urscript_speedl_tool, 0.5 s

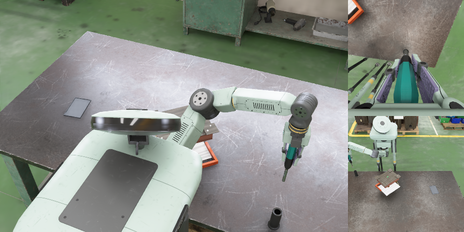R 404 1101 938, 0 100 -1, 97 0 -23, 27. Base. Camera 1448, -1 69 73, 100 1 0

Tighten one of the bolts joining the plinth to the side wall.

speedl(in_tool([0.000, 0.000, 0.000, 0.00, 0.00, 0.00]), a=5)
rq_move(255)
set_base([0.000, 0.000, -0.001])
